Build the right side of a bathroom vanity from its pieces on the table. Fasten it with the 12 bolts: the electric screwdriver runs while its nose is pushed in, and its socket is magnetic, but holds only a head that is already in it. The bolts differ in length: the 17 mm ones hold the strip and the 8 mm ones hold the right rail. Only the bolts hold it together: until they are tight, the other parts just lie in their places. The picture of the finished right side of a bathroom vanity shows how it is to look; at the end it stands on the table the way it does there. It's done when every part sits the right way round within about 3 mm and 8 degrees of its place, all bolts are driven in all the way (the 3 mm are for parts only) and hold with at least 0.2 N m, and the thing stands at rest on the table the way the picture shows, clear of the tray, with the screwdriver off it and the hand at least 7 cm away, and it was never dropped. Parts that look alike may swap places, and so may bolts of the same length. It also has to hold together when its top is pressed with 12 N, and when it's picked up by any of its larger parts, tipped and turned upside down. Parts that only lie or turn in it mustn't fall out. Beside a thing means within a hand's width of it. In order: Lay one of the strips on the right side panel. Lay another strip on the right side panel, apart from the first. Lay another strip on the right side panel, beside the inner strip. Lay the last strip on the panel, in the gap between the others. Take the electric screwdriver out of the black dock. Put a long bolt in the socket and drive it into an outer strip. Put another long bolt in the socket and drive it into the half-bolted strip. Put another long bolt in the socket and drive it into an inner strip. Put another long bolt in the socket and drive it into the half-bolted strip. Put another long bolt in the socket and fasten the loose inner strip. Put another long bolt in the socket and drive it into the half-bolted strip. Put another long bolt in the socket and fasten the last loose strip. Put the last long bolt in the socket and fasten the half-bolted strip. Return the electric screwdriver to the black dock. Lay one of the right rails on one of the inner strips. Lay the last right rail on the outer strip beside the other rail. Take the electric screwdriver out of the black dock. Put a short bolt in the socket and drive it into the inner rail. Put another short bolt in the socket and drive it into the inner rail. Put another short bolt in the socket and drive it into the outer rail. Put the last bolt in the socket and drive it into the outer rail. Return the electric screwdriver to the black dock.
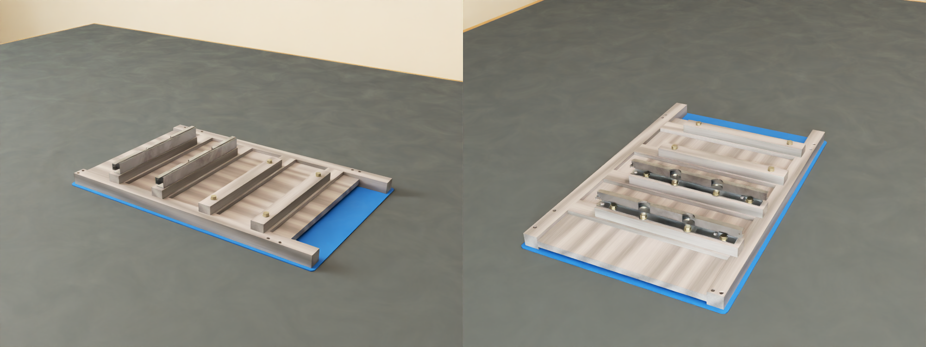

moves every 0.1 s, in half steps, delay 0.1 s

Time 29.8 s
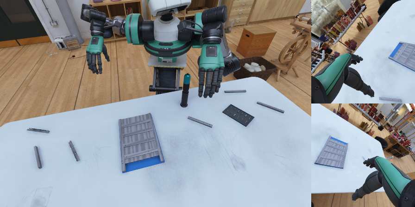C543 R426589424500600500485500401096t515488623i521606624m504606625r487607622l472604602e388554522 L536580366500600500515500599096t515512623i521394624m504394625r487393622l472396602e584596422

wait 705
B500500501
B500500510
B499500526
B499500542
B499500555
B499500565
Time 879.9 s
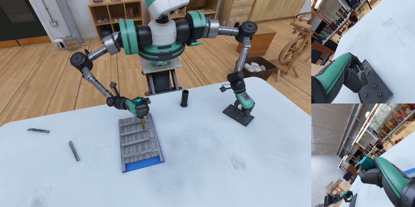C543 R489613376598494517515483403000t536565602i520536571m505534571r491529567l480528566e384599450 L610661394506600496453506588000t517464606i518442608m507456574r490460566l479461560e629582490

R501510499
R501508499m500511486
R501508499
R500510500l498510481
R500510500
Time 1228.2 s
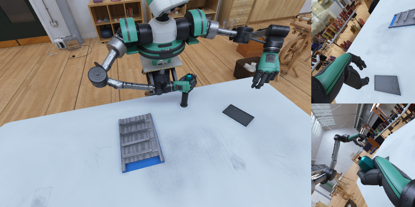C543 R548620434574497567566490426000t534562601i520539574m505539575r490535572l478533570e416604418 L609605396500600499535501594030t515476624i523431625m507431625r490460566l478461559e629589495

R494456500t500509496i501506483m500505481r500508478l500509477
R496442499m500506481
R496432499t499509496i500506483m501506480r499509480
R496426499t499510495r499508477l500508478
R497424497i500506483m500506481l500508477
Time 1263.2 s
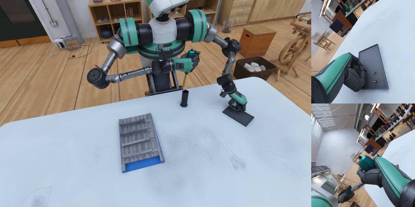C543 R547586434575496567566491425000t536563603i520537572m505536573r491532570l479529569e413610423 L612668407506600496413507550000t518460606i519447607m506456568r490458561l478460555e621612501

Lt501500500i500501500
Lt500501500i500499500
Lt500502500i500498500
Lt500503500i500496500
Li499495500m500500502r500500502l500500502
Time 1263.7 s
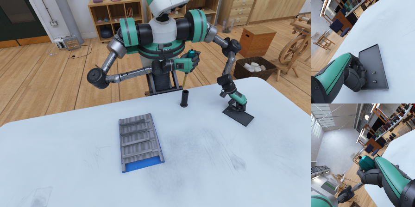C543 R547586434575496567566491425000t536563603i520537572m505536573r491532570l479529569e413610423 L612668407506600496413507550000t518461606i519447607m506456568r490458561l478460555e621612501

Lm500501504r500501503l501501502
Lt499501500r500502503l501501503
Lm500501503r500501503
Rm499507477 Lm500500502l500500502
L500492500
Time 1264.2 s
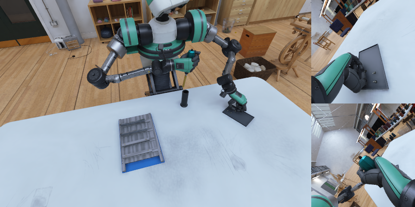C543 R547586434575496567566491425000t536563603i520537572m505536573r491532570l479529569e413610423 L612668407506600496413507550000t517464606i518442608m506457572r490460565l479461558e621612501

L500474500m500499502
L500462500500506500500r500500501
L499468501500518500500
L499480501500528500500
L500488500499536499500
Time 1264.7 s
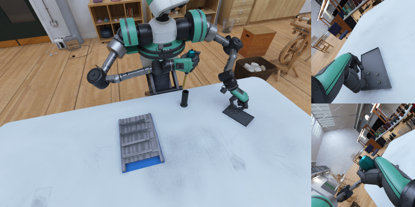C543 R547586434574496567566491426000t536563603i520537572m505536573r491532570l479529569e413610423 L611662407506600496418507557000t517464606i518442608m506456574r490460566l479461559e623609502

L500492500499538499500
L499496501499538499500
L499496501499536499500
L500496500499538499500
L500494500499538499500
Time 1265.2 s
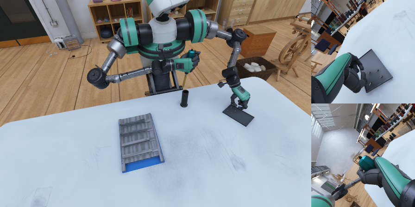C543 R547586434575496567566491425000t536563603i520537572m505536573r491532570l479529569e413610423 L611660407506600493441509580000t517464606i518442608m506456574r490460566l479461559e627598508

L500496500499538499500
L500496500499538499500
L500496500499538499500
Rm500507477 L500496500499536499500
L500496503501536499500t501498499i501503499m500500498r500500499l500500499
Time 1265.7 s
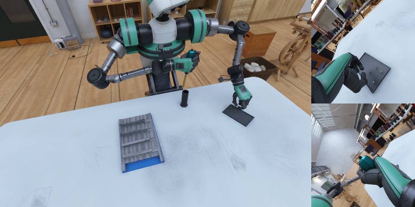C543 R547586434575496567566491425000t536563603i520537572m505536573r491532570l479529569e413610423 L611659407505599491472510595000t517464606i518442608m506456574r490460566l479461559e629588512

L500496503501538499500t501495498i501505498m500500497r500500497l500500497
L500496500499538499500t501495497i501505497m500500497l501500497
L501496499499538499500t500501501i500499501m500500502r500500501l500500502
L501496499499538499500i499497502m500500502l500500502
L500494500499538499500
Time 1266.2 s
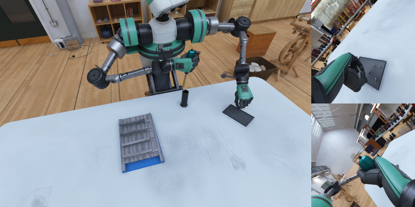C543 R547586434575496567566491425000t536563603i520537572m505536573r491532570l479529569e413610423 L611659407503599489506510599000t518461605i519445606m506456573r490460565l479461558e630582513

L501496501499536499500m500500501l500500501
Rt498511492 L500496500499538499500
L500496500499538499500
Rl500509476 L500496500500538497500
L500496500500538497500
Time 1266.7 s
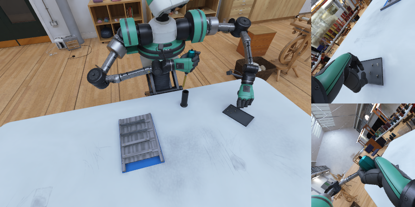C543 R547586434575496567566491425000t535564602i520537572m505536573r491532570l479529569e413610423 L612658407501599488538511592000t518463607i518443608m506456574r490460566l479461560e630582513

L499496499500538500500
Rt498510494 L500494500499538499500
Rl499509476 L500494500499538499500
L500496500499538499500e496526480
Re502506504 L500496500499540499500
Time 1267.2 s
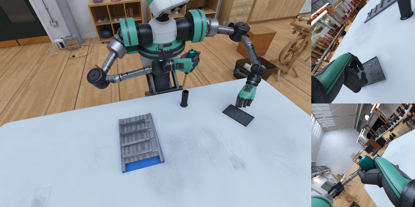C543 R547586434575496567566491425000t535564603i520537572m505536573r491532570l479529569e413610423 L611657407498599487567511574000t518463607i518443608m506456574r490460566l479461560e629589510

L500494500500538497500
L499496501500538497500
L500496500500538497500
L500496500500538497500
L499496499500536497500
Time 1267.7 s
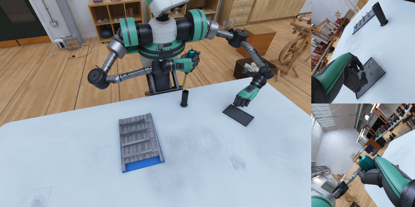C543 R547586434575496567566491425000t535564603i520537572m505536573r491532570l479529569e413611424 L611656407496599487587510549000t518463607i518443608m506456574r490460566l479461560e628596503

L499496499500536497500
L500494500501538499500
L500494500501538499500
L500496500500538497500
L500498500500538497500
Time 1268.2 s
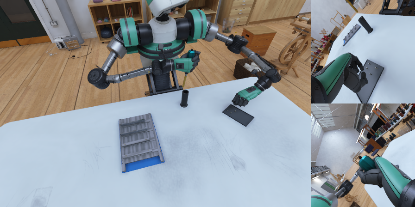C543 R547586434575496567566491425000t535564603i520537572m505536573r491532570l479529569e413611424 L611655407493599489598509517000t518463607i518443608m506456574r490460566l479461560e625602493

L500496500499538499500
L500498500500536497500
L500506500500532497500
L500516500501524499500
L500530500501514499500
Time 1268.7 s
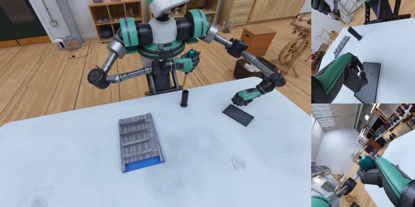C543 R547586434575496567566491425000t535564603i520537572m505536573r491532570l479529569e413611424 L611656407492599491598507483000t518463607i518443608m506456574r490460566l479461560e622604484

L500532500
hold
hold
L500500500
L500500500
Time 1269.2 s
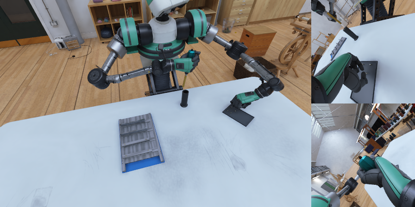C543 R547586434575496567566491425000t535564603i520537572m505536573r491532570l479529569e413611424 L611660407492599492597506479000t518463607i518443608m506456574r490460566l479461560e620606481

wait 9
Ri501506479
hold
hold
hold
hold
hold
hold
Rt499510494
hold
hold
Ri500506480 L499500501
L497508500499510501500
L496518499499520501500
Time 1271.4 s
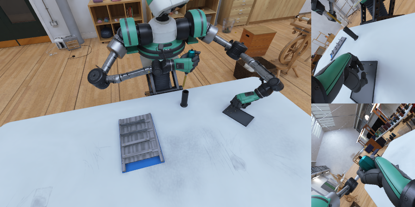C543 R547586434575496567566491425000t536563603i520537572m505536573r491532570l479529569e413611424 L611661407492599491597506478000t518463607i518443608m506456574r490460566l479461560e620606481

L496524496500520500500
L496522496500516500500
L496518499
Rt498511493 L497516500
L499510501
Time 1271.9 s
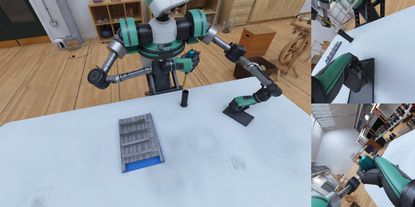C543 R547586434575496567566491425000t536563603i520537572m505536573r491532570l479529569e413611424 L610666406490599492594507465000t518463607i518443608m506456574r490460566l479461560e617608476

hold
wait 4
Rm499507477 L500500500
Rt497511493i499506479 L500502500
L500504500
hold
